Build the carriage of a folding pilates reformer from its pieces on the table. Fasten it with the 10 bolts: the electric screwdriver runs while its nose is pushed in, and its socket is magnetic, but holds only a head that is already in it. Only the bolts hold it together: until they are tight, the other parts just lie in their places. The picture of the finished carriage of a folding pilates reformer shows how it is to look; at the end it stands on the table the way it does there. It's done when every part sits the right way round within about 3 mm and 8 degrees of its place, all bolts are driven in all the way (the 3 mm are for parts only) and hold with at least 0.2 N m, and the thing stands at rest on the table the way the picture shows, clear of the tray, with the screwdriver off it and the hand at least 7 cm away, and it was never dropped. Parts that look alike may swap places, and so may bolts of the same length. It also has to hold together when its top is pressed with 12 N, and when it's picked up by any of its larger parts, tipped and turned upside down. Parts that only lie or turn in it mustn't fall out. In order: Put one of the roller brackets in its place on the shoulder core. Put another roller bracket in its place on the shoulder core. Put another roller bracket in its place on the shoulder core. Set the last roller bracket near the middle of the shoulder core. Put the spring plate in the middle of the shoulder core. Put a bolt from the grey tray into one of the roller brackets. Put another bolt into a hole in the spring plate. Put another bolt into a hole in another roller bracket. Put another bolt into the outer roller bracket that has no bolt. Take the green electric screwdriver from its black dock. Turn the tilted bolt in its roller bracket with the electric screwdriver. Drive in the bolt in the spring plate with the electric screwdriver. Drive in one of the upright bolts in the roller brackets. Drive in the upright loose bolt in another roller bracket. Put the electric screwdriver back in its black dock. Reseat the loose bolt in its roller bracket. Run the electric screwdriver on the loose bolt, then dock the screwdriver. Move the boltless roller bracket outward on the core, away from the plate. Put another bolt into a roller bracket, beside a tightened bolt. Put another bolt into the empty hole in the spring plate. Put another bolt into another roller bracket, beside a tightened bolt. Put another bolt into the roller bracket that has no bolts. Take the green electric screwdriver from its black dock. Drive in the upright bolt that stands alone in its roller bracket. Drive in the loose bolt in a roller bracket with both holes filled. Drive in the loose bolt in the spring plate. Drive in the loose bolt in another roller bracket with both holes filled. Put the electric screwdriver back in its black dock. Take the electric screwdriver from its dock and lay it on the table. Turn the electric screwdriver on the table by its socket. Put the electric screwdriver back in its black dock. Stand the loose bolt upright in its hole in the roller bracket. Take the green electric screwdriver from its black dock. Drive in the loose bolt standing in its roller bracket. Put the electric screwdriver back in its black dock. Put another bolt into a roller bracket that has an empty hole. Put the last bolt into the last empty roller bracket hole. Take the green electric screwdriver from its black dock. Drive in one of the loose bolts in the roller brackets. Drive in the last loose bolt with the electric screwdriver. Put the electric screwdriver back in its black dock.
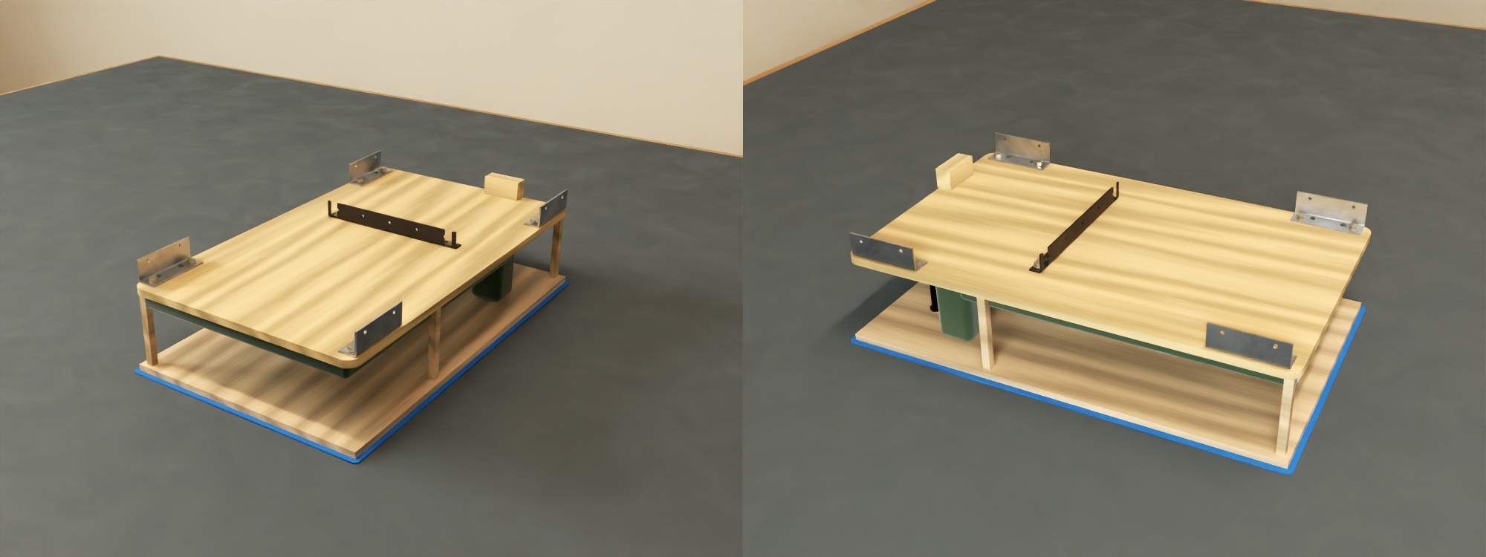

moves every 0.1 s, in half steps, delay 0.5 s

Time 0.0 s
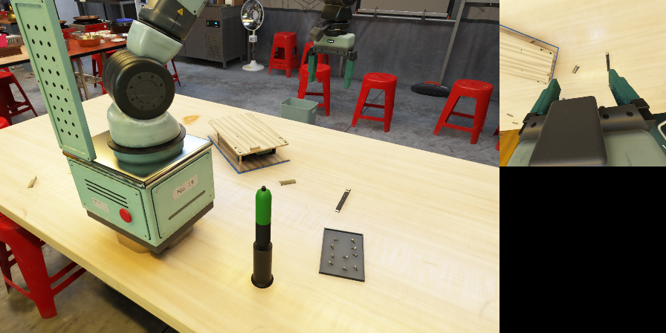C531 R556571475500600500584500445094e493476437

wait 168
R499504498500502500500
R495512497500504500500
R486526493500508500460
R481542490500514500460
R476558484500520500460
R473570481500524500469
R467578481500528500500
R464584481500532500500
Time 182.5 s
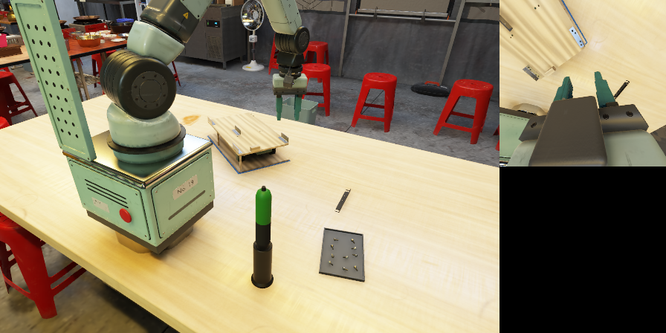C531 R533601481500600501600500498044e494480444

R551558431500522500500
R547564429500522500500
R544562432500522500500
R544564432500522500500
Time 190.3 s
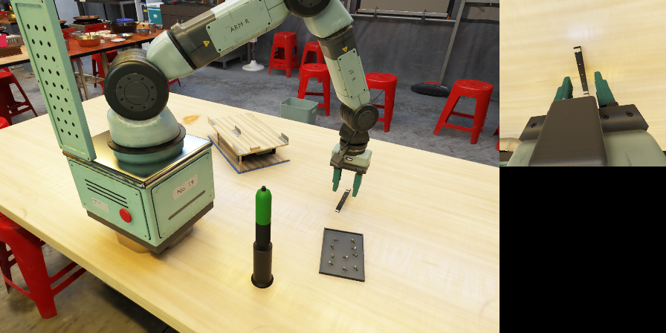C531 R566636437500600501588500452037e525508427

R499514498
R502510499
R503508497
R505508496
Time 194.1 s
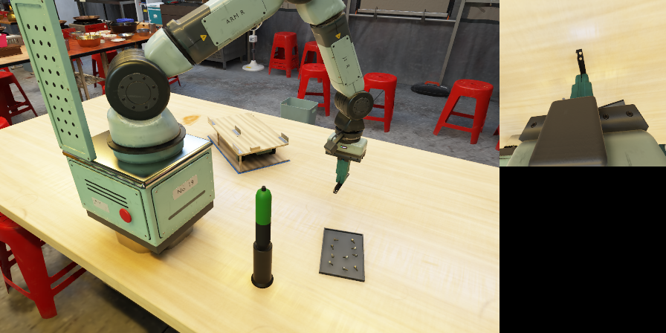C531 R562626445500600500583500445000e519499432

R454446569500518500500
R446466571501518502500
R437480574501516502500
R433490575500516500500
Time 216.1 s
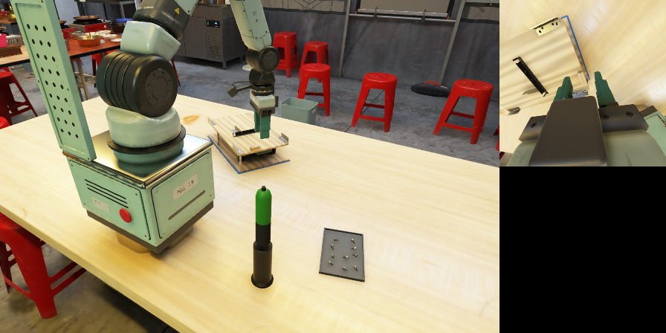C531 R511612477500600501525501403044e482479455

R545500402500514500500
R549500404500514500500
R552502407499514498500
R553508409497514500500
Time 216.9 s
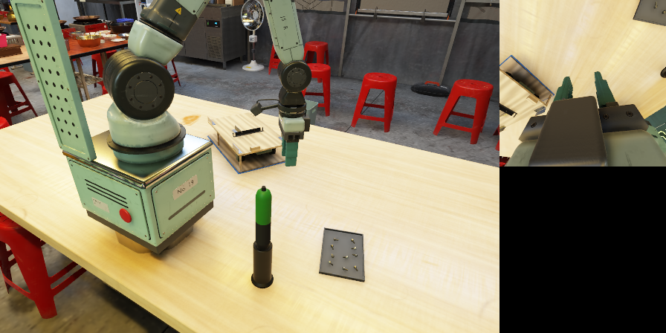C531 R528612435500600501504501400044e499478430

R560530416499514498500
R558530417500514500500
R558532417500514500500
R558534420500514500500
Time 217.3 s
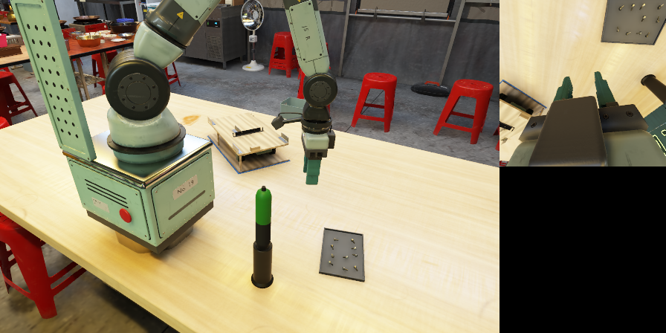C531 R540615417500600500494500400044e508483419

R553536424499514498500
R542532439499510498500
R530528452499508498500
R519522470
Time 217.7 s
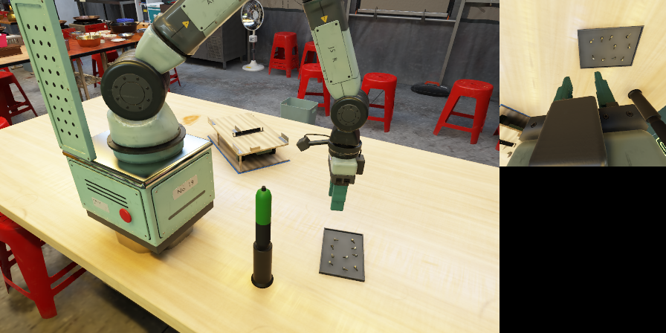C531 R553622399499600500484500401044e517492409

R511516485502502499500
R505510493
hold
hold
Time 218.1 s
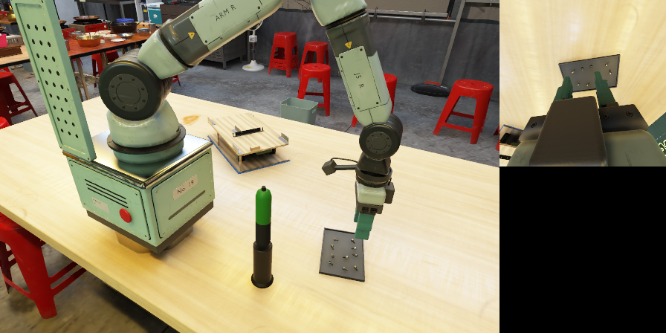C531 R563629385500600500476500403044e524502402

hold
hold
hold
hold
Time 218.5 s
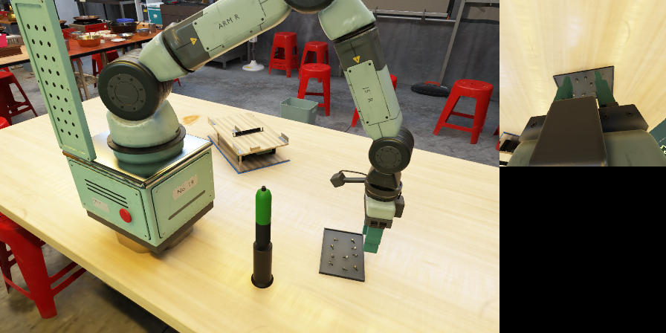C531 R565632382500600500474500403044e525504399

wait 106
R500498500
R501494502
R500484503498500501500
R495472504498498504500
R491462505497492505483
R487454506497486508500
R479450513495480512500
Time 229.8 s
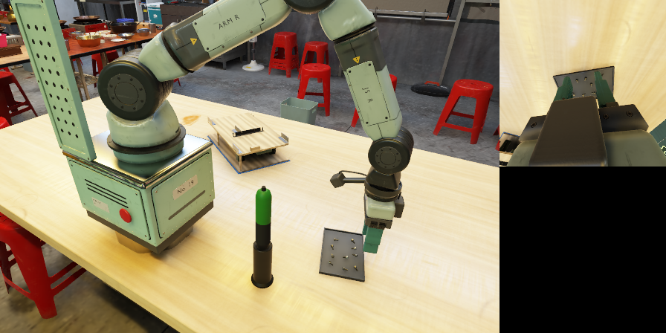C531 R565631382500600500474500403044e525504400

R472448514493476517500
R469456514492472521500
R470464511490470522500
R471472509490470522500
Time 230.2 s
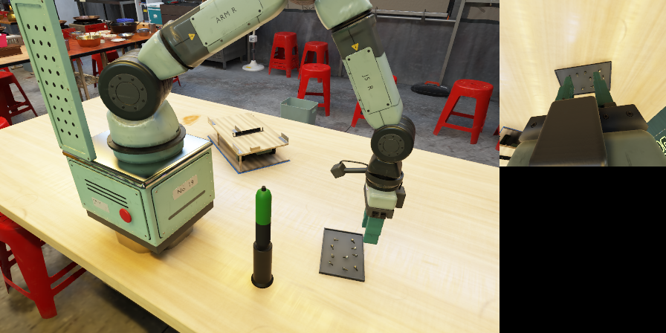C531 R564624383497600498479498402027e522499403

R470476508490470522500
R471478507490470522500
R473480505490470522500
R474484504489470520500
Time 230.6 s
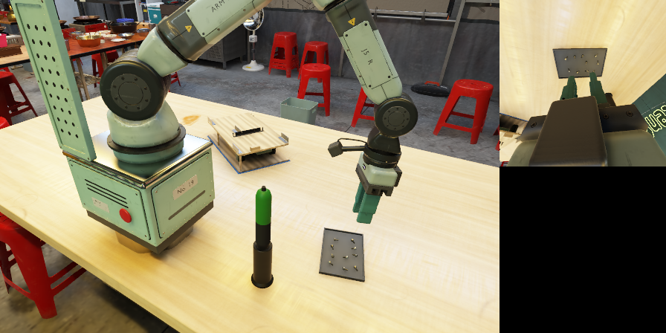C531 R558614386485598491499491400027e518494411

R476486503489470520500
R476488503487468522500
R479490500486468520500
R479494497487468519500
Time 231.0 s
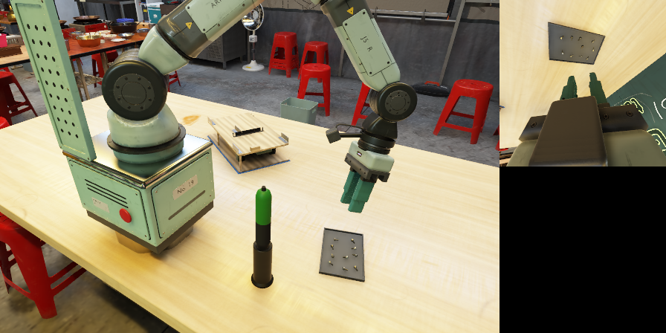C531 R552609387473594479523485404027e517493417

R482496495486470517500
R485498495485470519500
R487500498485470519500
R489502496485470519500
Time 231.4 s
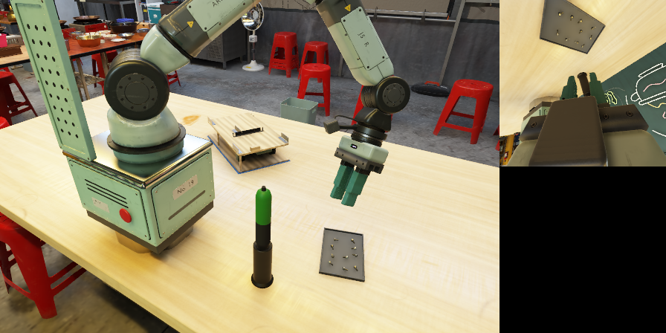C531 R547607387466587464547482413027e516493424

R492506494485470516500
R495510494485468516500
R497514497485468516500
R500516497485468516500
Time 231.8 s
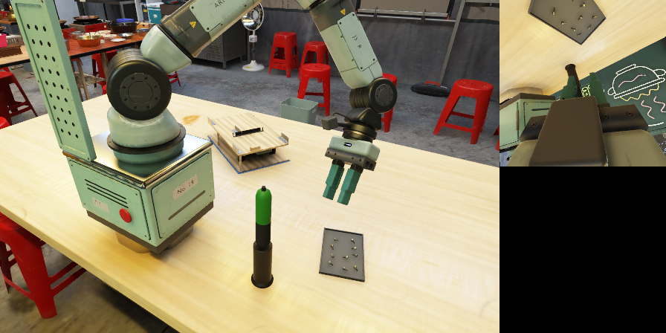C531 R544606386465578448567481428027e516496431

R502520499483468514500
R503522500483468514500
R505524503482468513500
R508528503482468513500
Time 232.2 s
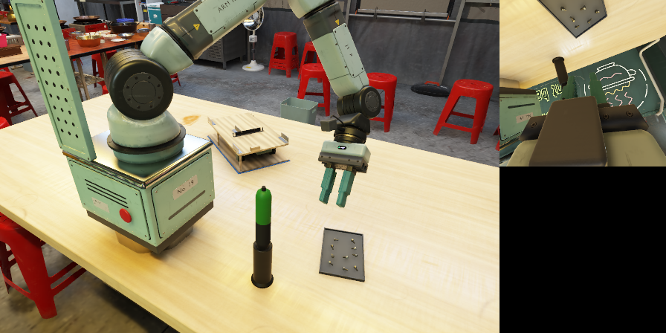C531 R542608385470567432583483447027e517501440

R511534504482468513500
R512540505482468513500
R512548511484466512500
R513554512485468510500
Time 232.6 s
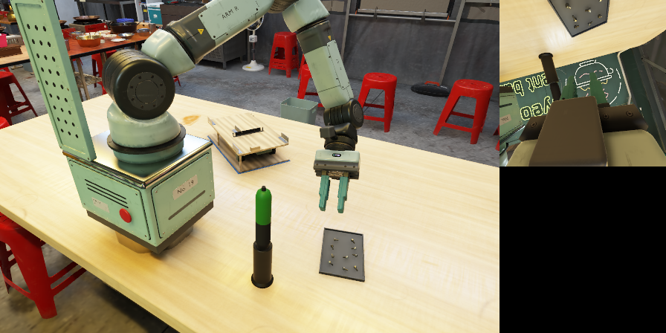C531 R543612385481556419594488469027e516510450

R514556507487474509500
R511556504490480506500
R507548505493484504500
R505538506494490502500
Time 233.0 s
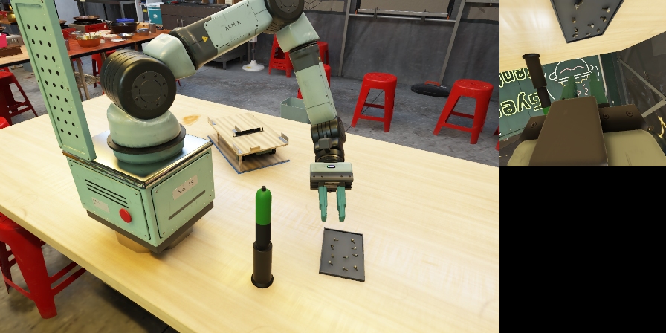C531 R545621387496543410600494493027e515523461

R504526505
R503516503500498500500
hold
hold
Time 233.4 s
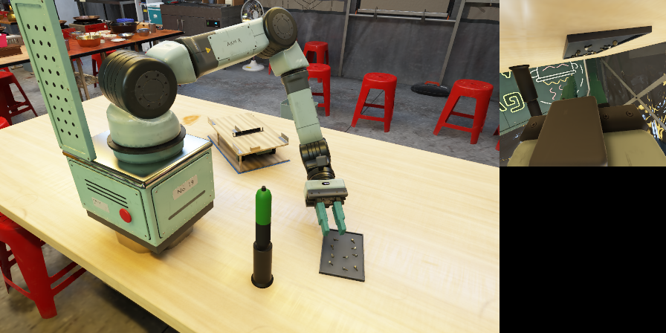C531 R548632388509536407600500509027e514539468

hold
hold
hold
hold
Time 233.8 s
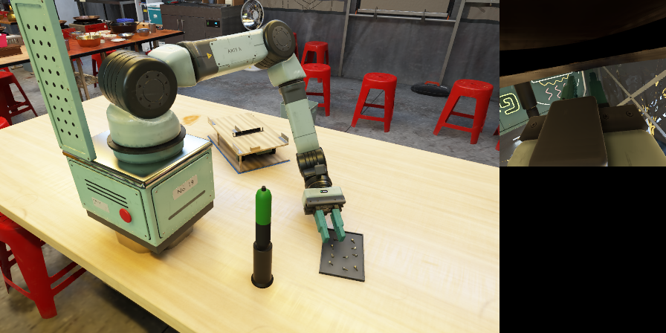C531 R548636388511535407599500511027e513543468

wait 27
R500500500500500500484
R500502500
R500506500
R500510500
R498512501
R498514501
R500512500
R500508500
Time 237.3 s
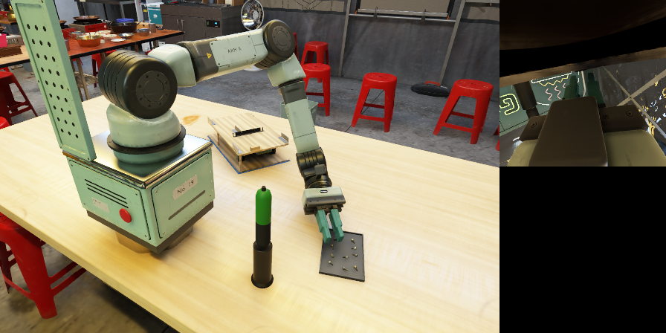C531 R548636388511535407599500511011e513543468

R500506500
hold
hold
R500500500500500500489
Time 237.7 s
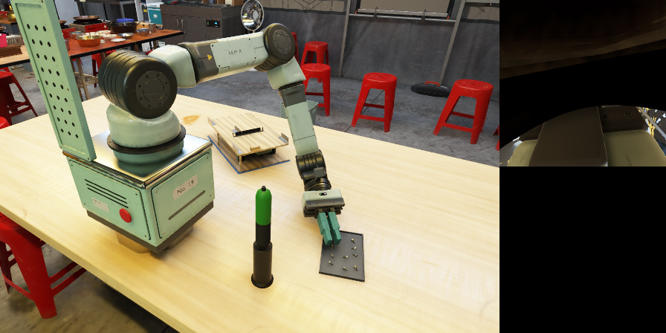C531 R548639389511535407599500512011e514546468

hold
hold
hold
hold
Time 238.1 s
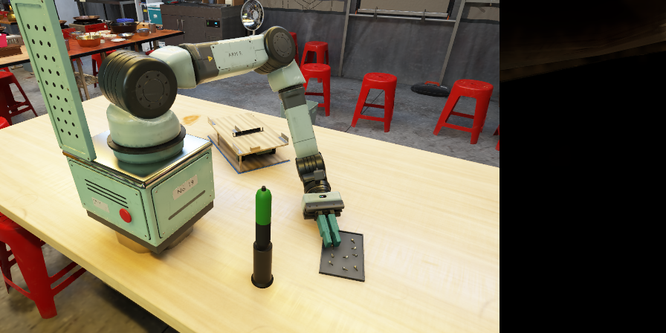C531 R548640389511535407599500511011e514546468

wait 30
R500496500
R500492500
R500482503
R500474506502500499500
R499462514506502495500
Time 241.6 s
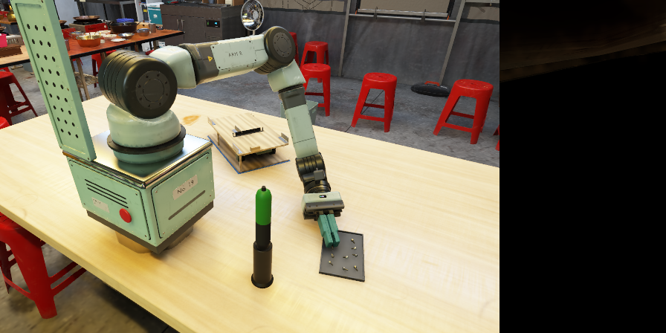C531 R548640389511535407599500511006e514546468

R498452525512504492500
R499444538516506488500
R501438550521508484500
R500436561525510480500
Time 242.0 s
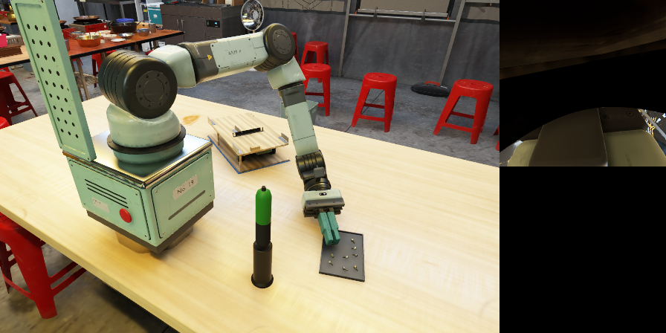C531 R548636389511535407599500512006e513543469

R501434568527512479500
R498432571528514478500
R495430568530516479500
R495434568528516481500
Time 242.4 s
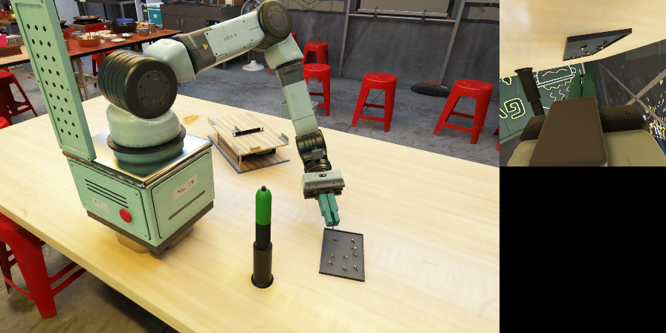C531 R548625396511545411599490507006e509527469

R497442569530516482500
R493454578530518482500
R487466583528518483500
R485480590529518485500
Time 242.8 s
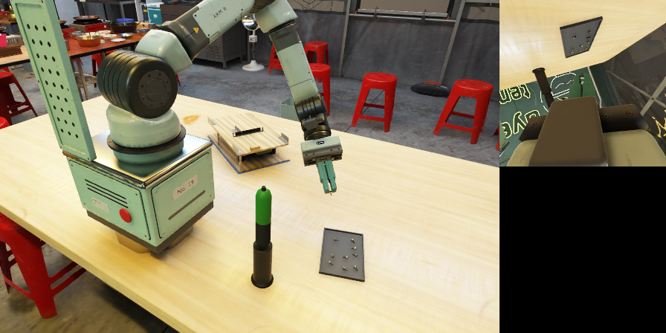C531 R547611411511561421597475494006e501504465

R485492595529520485500
R485500601531522486500
R483506600529522488500
R482506601529522488500
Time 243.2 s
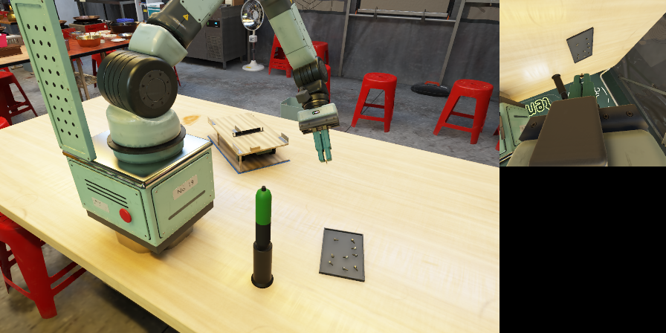C531 R545601427511574434591466476006e493490459

R482506601530524489500
R479510598532524491500
R475518593530524492500
R469530596530524492500
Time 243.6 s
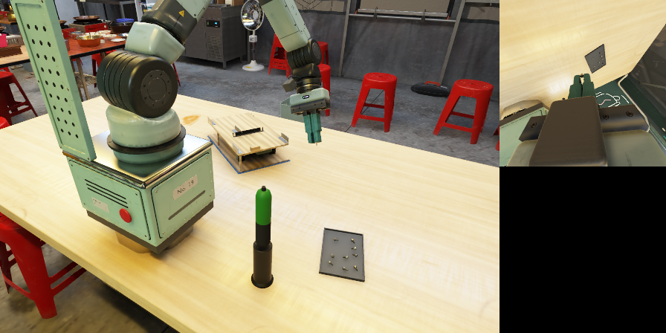C531 R542600447511586450582464456006e488486459

R467536593530524495500
R464540590530524495500
R464538590530526498500
R466538586528526499500
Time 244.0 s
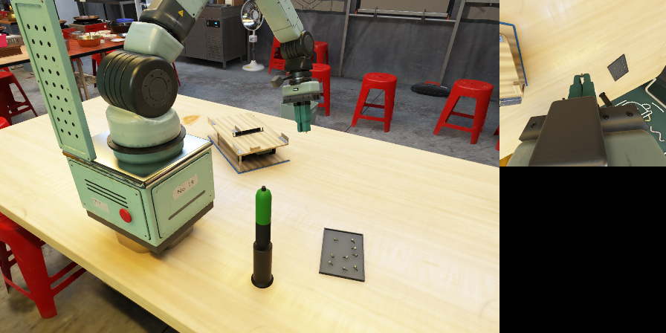C531 R537602468510594467570470435006e486485460

R469536580527522500500
R473538566523518499500
R478538551518514500500
R486534533511510501500
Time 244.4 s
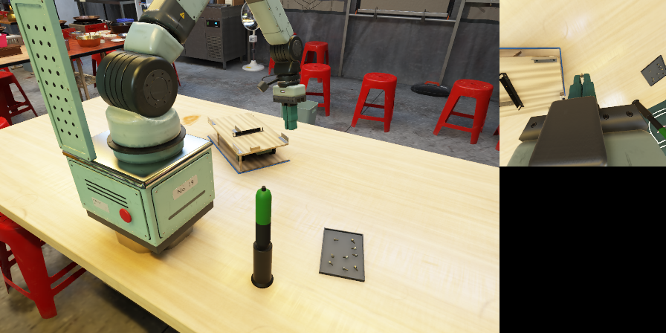C531 R530610487509599486556483419006e485488464

R495528518506506500500
R499520508503502500500
R500514503
R500508500
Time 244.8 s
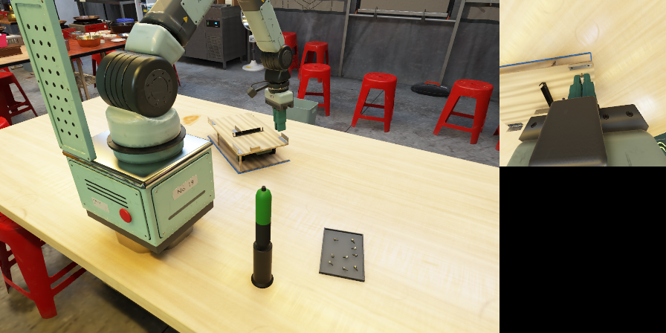C531 R524618501508600501544497410006e485493468

hold
hold
hold
hold
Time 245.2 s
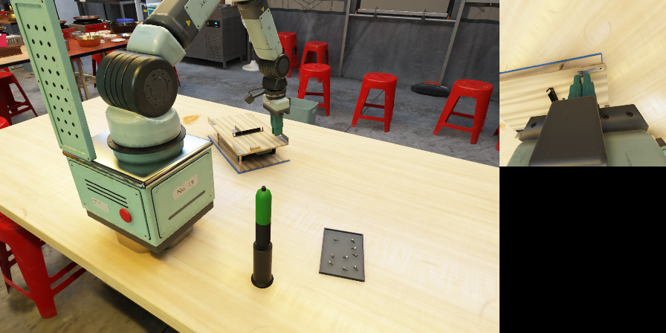C531 R523623503508600503541500409006e487496470

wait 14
R500502500
R500506500
R500508500
R500510500
R500508500
R500508500
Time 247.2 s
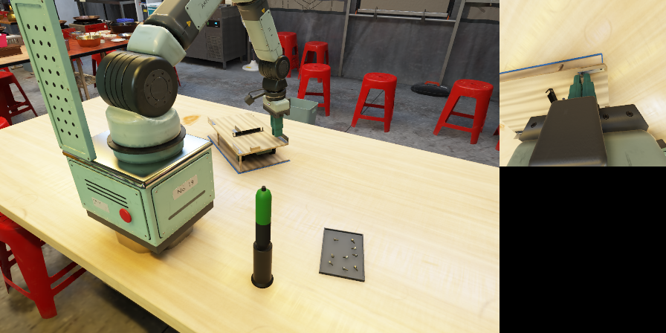C531 R523623503508600503542500409006e487496470

R500508500
R500508500
R499508498
hold
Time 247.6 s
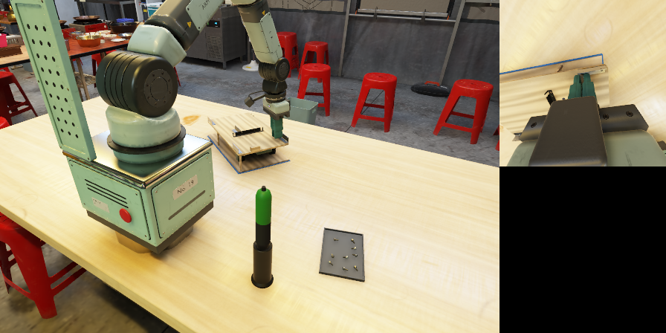C531 R523625503508600503542500409006e488498471

R496506498
hold
R496504498
hold
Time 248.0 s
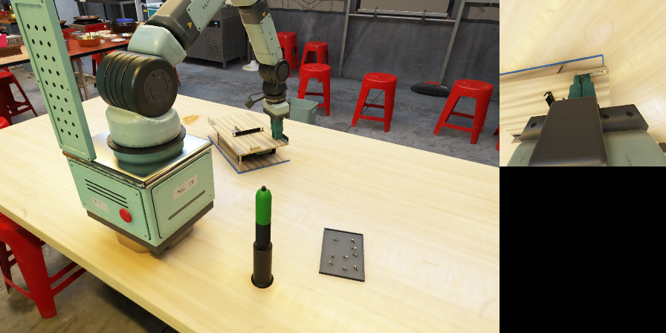C531 R524626503508600504541500409006e488498471

R496506498
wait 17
R500506500
hold
hold
R500504500
hold
R502504499
hold
